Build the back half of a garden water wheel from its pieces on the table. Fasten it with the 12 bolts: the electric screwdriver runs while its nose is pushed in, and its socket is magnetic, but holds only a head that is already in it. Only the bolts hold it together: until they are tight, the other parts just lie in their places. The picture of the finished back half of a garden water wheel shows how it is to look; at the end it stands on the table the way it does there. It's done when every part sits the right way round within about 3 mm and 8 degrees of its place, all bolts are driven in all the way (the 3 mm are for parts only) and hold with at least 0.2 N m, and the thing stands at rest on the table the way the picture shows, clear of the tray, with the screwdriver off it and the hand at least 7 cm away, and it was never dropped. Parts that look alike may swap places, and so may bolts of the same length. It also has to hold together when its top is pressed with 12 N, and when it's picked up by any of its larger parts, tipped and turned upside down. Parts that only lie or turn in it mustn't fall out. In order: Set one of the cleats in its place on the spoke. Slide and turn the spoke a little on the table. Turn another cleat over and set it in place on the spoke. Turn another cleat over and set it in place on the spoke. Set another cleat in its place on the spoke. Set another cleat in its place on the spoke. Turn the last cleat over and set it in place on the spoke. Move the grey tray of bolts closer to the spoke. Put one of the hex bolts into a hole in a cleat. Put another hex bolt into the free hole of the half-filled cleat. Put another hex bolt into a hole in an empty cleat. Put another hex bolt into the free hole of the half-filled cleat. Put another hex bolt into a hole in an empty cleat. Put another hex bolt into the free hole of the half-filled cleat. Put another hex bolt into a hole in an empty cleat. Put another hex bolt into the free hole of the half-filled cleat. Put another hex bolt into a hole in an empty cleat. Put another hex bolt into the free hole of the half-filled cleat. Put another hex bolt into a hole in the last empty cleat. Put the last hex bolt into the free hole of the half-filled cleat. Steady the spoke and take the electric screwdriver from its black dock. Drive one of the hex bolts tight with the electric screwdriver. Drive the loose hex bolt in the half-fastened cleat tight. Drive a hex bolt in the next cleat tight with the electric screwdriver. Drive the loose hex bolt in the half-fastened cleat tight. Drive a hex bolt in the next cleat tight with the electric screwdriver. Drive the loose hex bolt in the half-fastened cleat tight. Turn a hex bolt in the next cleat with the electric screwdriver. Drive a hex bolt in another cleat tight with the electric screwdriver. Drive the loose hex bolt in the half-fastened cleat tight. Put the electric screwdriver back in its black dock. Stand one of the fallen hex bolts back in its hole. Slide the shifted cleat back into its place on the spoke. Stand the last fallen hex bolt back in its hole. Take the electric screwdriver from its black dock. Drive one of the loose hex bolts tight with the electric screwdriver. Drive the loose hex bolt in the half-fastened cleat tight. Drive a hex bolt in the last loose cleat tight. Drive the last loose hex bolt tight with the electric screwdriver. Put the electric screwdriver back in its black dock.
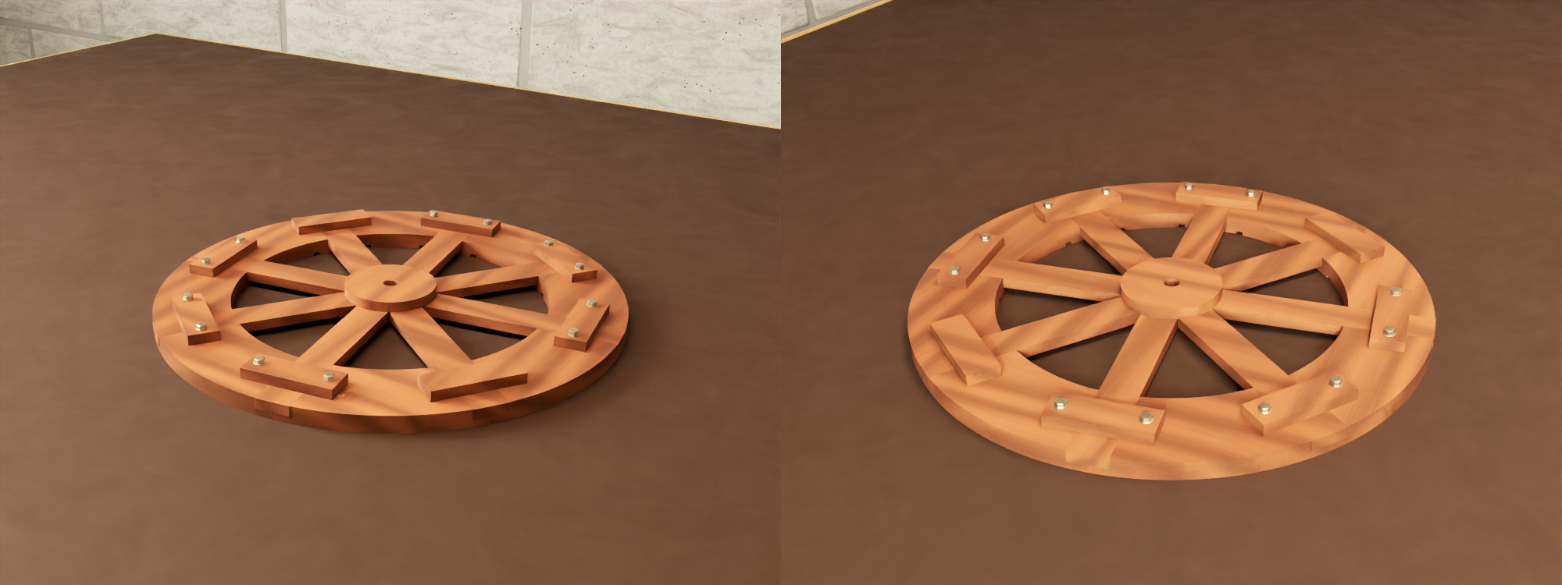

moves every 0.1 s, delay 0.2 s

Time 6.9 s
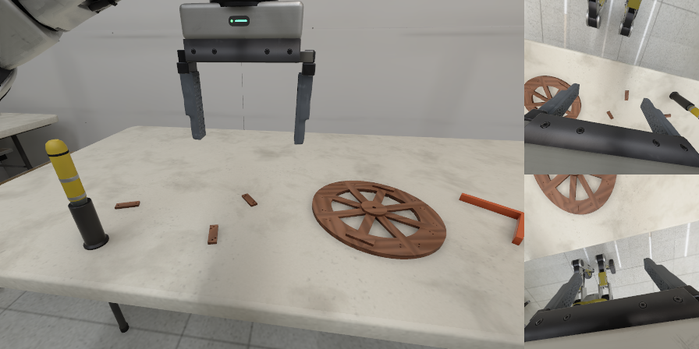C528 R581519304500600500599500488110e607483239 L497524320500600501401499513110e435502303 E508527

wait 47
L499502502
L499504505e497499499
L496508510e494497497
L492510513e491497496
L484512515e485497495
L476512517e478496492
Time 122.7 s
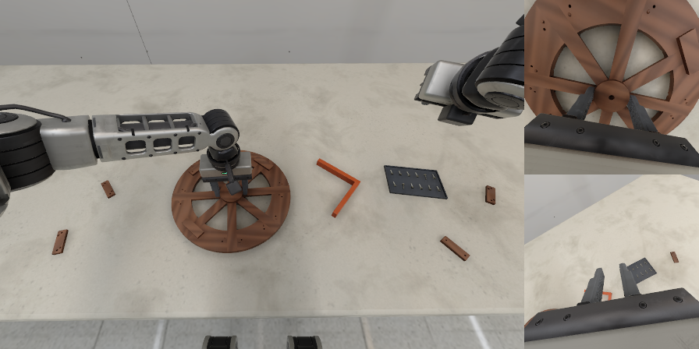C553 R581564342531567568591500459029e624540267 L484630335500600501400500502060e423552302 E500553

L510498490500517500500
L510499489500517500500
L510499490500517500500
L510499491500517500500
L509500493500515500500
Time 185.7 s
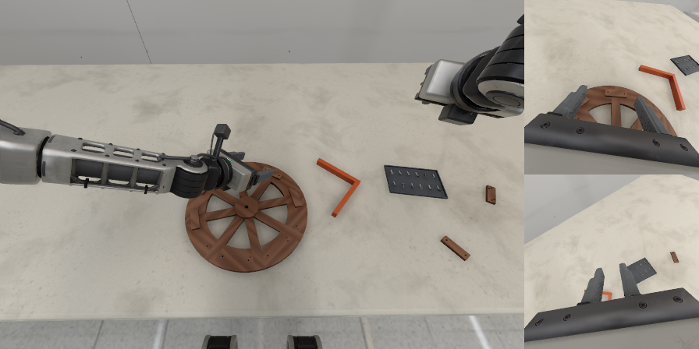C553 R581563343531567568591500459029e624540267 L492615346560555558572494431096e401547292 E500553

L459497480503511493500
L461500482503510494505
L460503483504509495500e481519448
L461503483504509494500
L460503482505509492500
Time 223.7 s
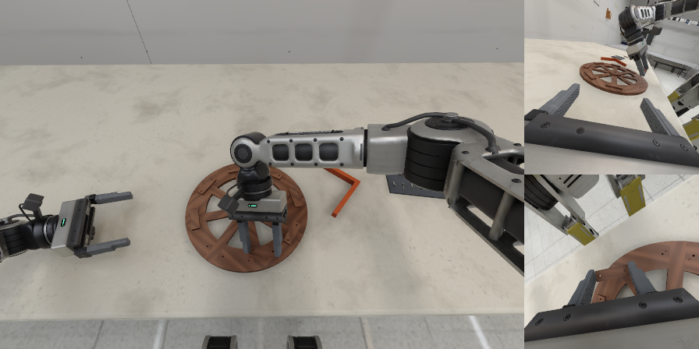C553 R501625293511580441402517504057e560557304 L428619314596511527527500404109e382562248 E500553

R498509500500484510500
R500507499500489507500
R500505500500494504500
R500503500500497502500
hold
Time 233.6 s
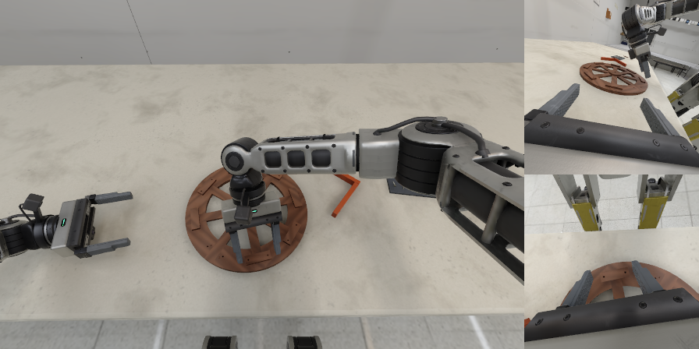C553 R502624294514583445402504481068e559557304 L428619314596511527527500404109e382562248 E500553

R531495508507517489496
R538495510509521487500
R541496512510524486496
R542498513511526486500
R543499514511527486495e536484492
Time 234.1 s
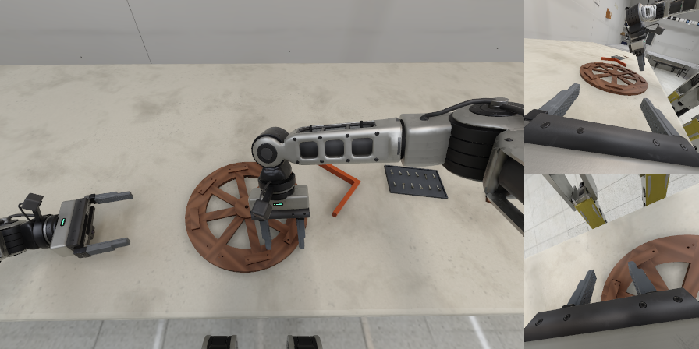C553 R521621299514588454406526520054e576550305 L428619314596511527527500404109e382562248 E500553

R544498512511527487500
R544496511512527488496
R543495512511527488500
R541496513511528489496
R541497512511528490500
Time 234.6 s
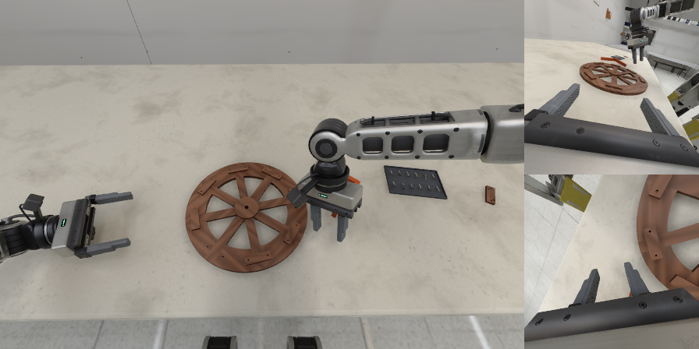C553 R543620305514593465433535566045e596542298 L428620314596511527527500404109e382563248 E500553

R543497512511528490496e528487480
R544497512512528491500
R543496512512528492497
R543497513511529493500
R543499514512529494500
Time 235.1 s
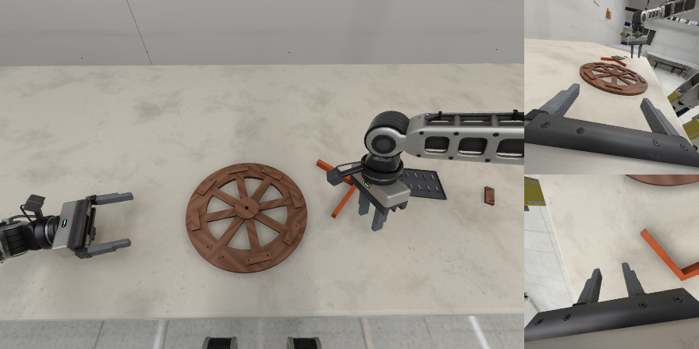C553 R569619313515597479490522597034e612537286 L428620314596511527527500404109e382563248 E500553

R544501514512529495500
R545501512511529495500
R545501511512529496500
R545501511512529497503
R544502512512530498500
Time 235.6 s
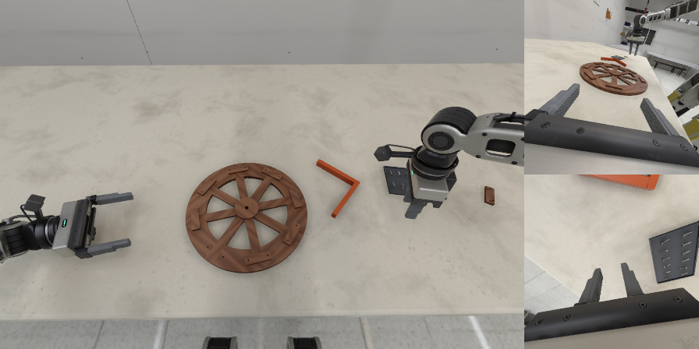C553 R591619319516598491540501591034e622535272 L428620314596511527527500404109e382563248 E500553

R542502513512530499495
R541502513512529500500
R541503512512529500500
R542504512512529501500
R543503513512529502500
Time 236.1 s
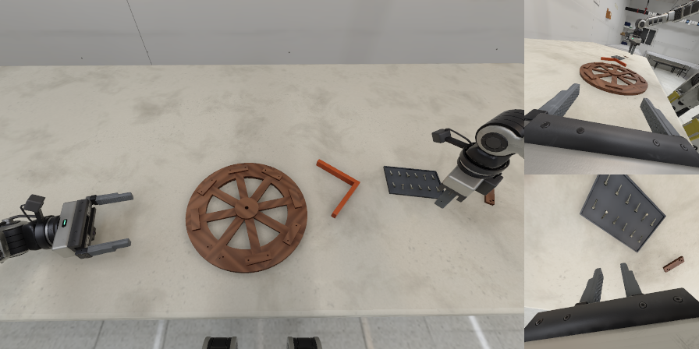C553 R615620326516599505583484553032e627534262 L428620314596511527527500404109e382563248 E500553

R544504513512529503500
R543506514513529504500e501500499
R543506515513529504500
R542504515512529505500
R537506512511527506500
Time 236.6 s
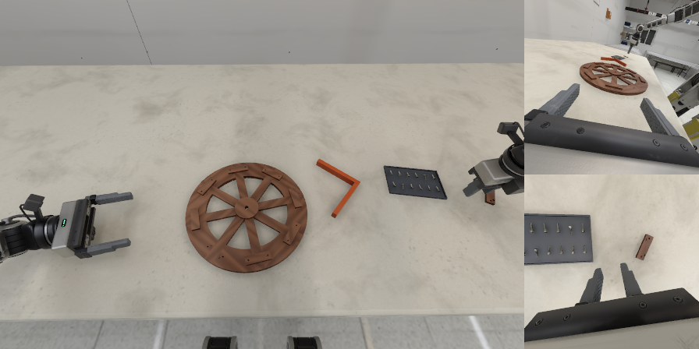C553 R639622334516597519599484496032e628535260 L428620314596511527527500404109e382563248 E500553

R532508510511525505500
R526508508509520505500
R520508505507515504500
R512507503504509502500
R504505501502504501500
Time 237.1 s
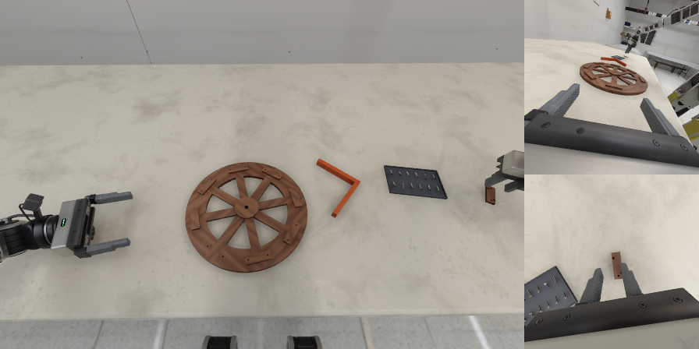C553 R655626339517594529588499453032e626539263 L428619314596511527527500404109e382562248 E500553

hold
hold
R500500500
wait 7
R501502500
R501505499
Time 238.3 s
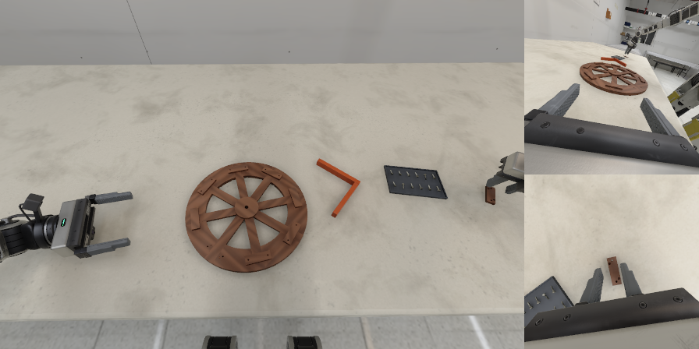C553 R656627339517594530587500450032e625540264 L428619314596511527527500404109e382562248 E500553

R500509499
R500512499
R499512499
R499510500
R501507500
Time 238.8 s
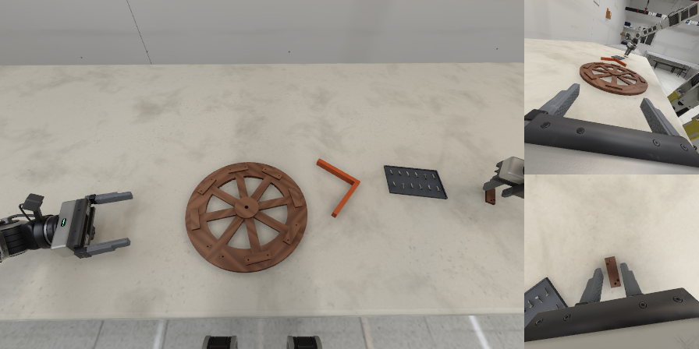C553 R656632339517594530587501450032e624542265 L428619314596511527527500404109e382562248 E500553

R500505500
hold
hold
R500500500500500500477
hold
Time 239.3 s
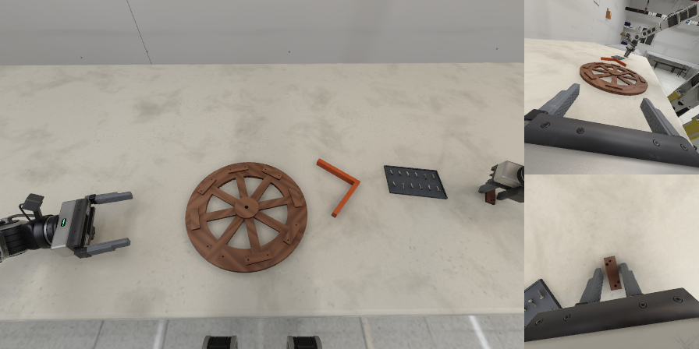C553 R656635339517594530587500450032e623544266 L428619314596511527527500404109e382562248 E500553

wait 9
R500499500
R500497499
R499494498
R497489497500501500500
R493486494500503500500
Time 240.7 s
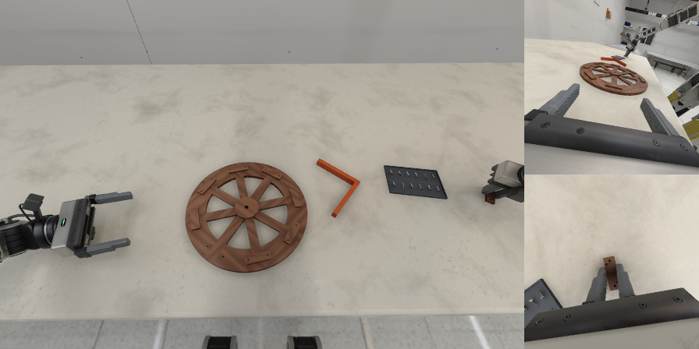C553 R656633338517594530587500450019e624543265 L428619314596511527527500404109e382562248 E500553

R487487489500505500500
R480490485500506500500
R473495480500507501500
R470501479500507501500
R472507479500507500500
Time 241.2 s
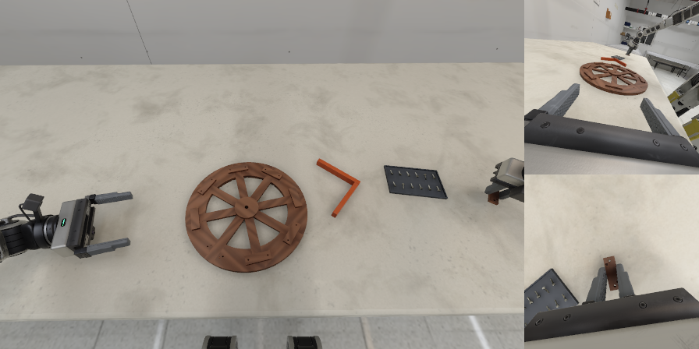C553 R647627332519594528581501442019e629536256 L428619314596511527527500404109e382562248 E500553

R476511482500507500500
R482513487500506501500
R488513492500504501500e499500505
R494510496500502500500
R497506499
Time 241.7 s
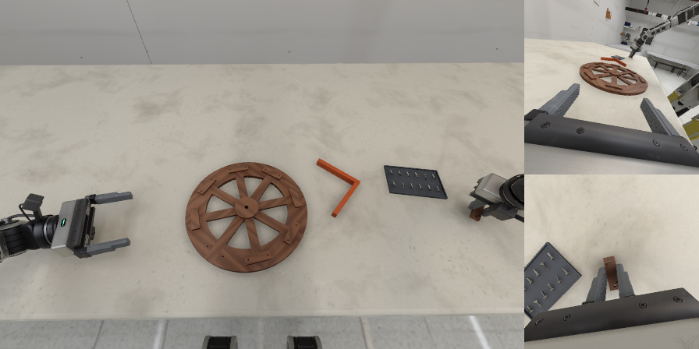C553 R636632323522594526575501434019e630535253 L428619314596511527527500404109e382562248 E500553

R499504499
hold
R501501500
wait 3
R501501500500501500515
R501501500500501500510
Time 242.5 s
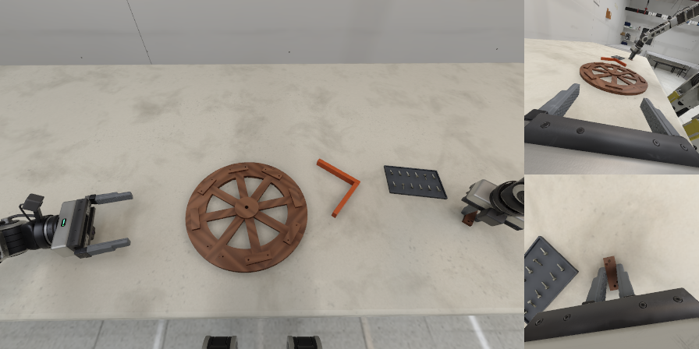C553 R635635323522594526574501433019e629536254 L428620314596511527527500404109e382563248 E500553

hold
hold
R500500500
R500497500
R500493500
R500488500
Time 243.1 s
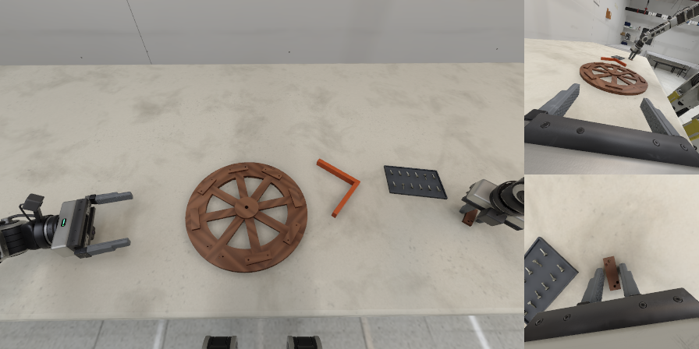C553 R635634323523594526573501432029e629535254 L428620314596511527527500404109e382562248 E500553

R500487500
R500490499
R500494498
hold
hold
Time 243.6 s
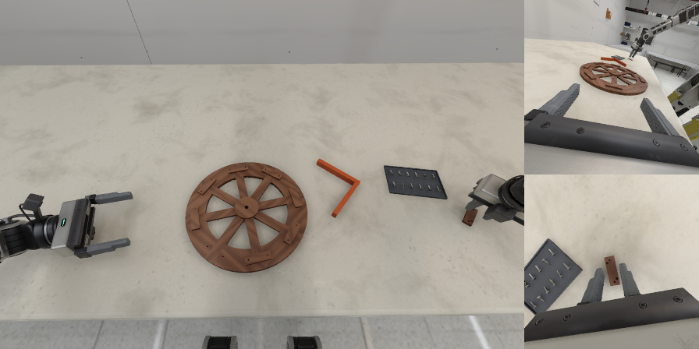C553 R635629322523594526574501432029e630533251 L428619314596511527527500404109e382562248 E500553

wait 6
R499499500
R500497500499499500500
R500496501498498499503
R501496501496496497500
R500495501493492496506
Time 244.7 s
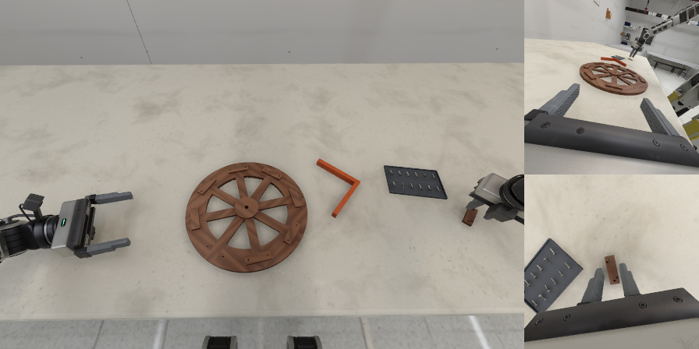C553 R635628322522594525574500433029e630533251 L428619314596511527527500404109e382562248 E500553

R499494500490488494500
R499495499487484493508
R500496499483481493500
R500497499481480493509
R499497499481480493500
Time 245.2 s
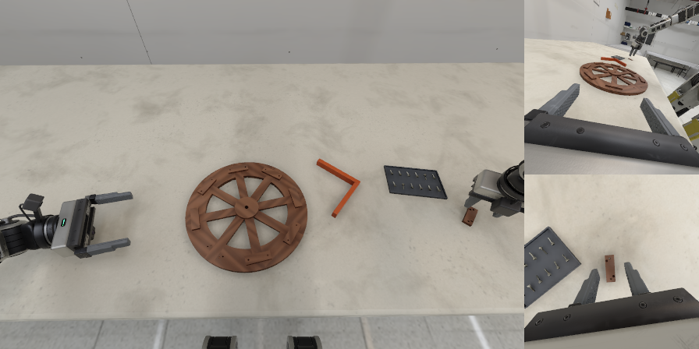C553 R635625322528595513586481453046e629534256 L428619314596511527527500404109e382562248 E500553

R499497499480479494508
R499497499479479495500
R499498499479480497506
R500498499479480498500
R501499499478480498500e487502525
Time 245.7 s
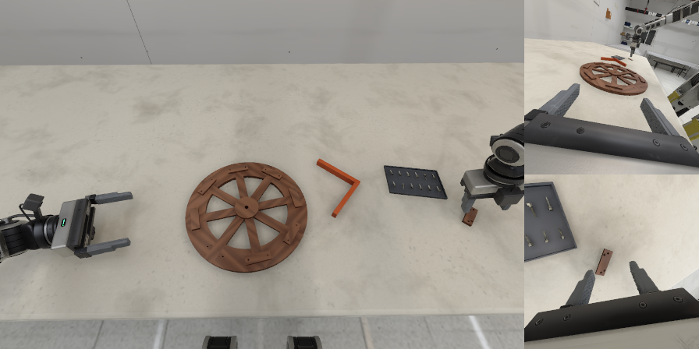C553 R634624321538592490593462500068e625536267 L428620314596511527527500404109e382562248 E500553

R500501500478481499500
R499501500477482501500
R499503499477482502500
R500503500478483502505
R500504500479485503500
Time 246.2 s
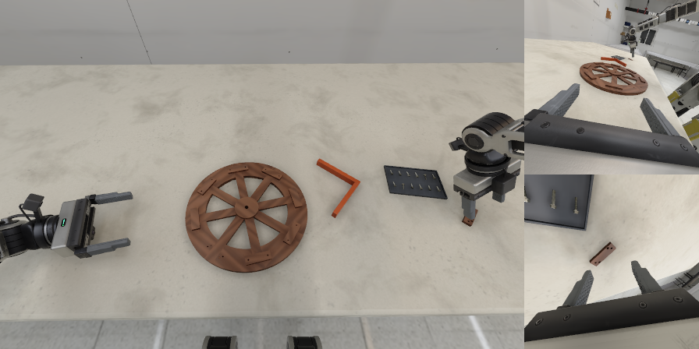C553 R634624321546583468583473548069e617539280 L428620314596511527527500404109e382562248 E500553

R500504500482487503500
R500504500486490503500
R500504499490494502500
R501503500495497501500
R501502500498498500500
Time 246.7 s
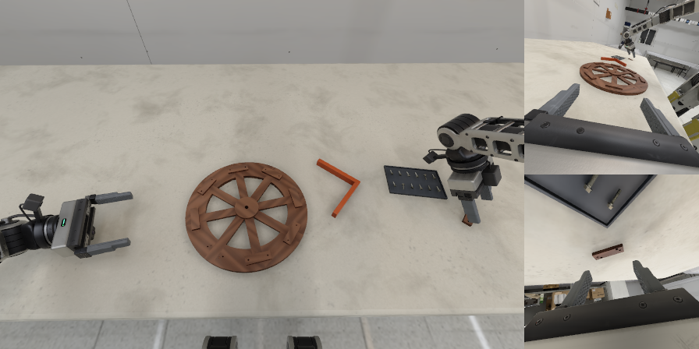C553 R634626321551572453569499573074e608545288 L428620314596511527527500404109e382562248 E500553

R500501500500499500503
R500500500500500500500
R500499500500500500495
R500500500
hold
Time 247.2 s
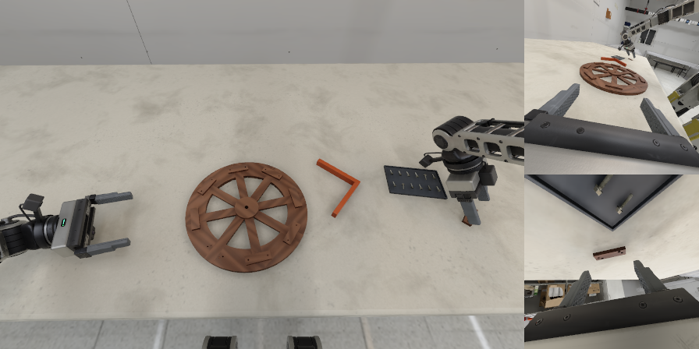C553 R634627321552571452567500574071e607545288 L428620314596511527527500404109e382563248 E500553

hold
hold
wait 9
R500502501
R500504501
R500508501
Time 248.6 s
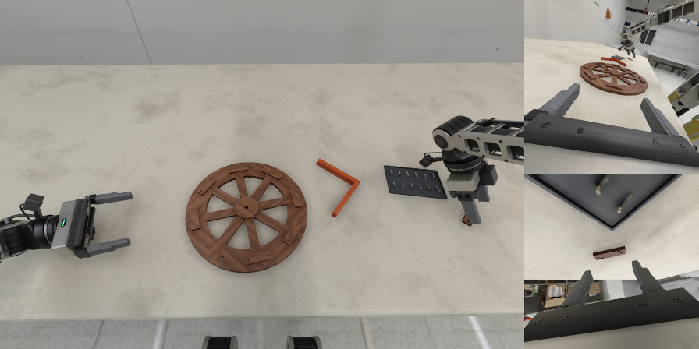C553 R635627321552571452567500574071e607546289 L428620314596511527527500404109e382563248 E500553

R499511502
R499511501
R500509500
R500507500
R500505500
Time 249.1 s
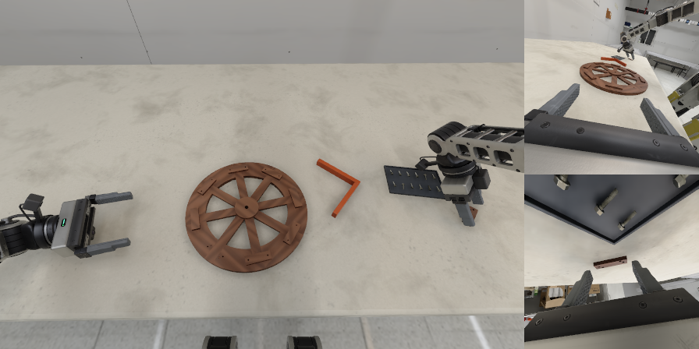C553 R634632321552571452567500574071e604549290 L428620314596511527527500404109e382562248 E500553

hold
hold
R500500500500501500476
hold
R500500500500500500500
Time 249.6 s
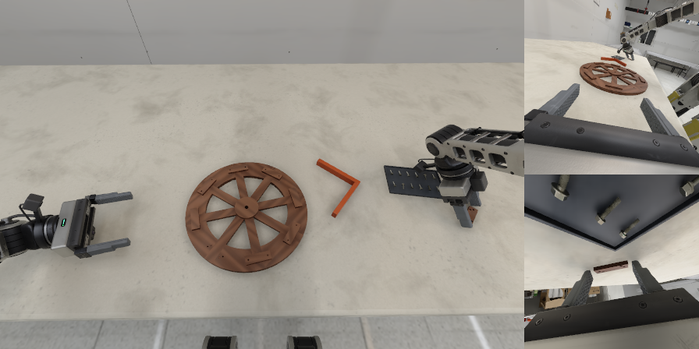C553 R635633321552571452568500573057e603551290 L428620314596511527527500404109e382562248 E500553

R500500500
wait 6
R500499500
R500496499500500501500
R497492499501499504500
R493489499502498508500
R486487497503498513500e521479487
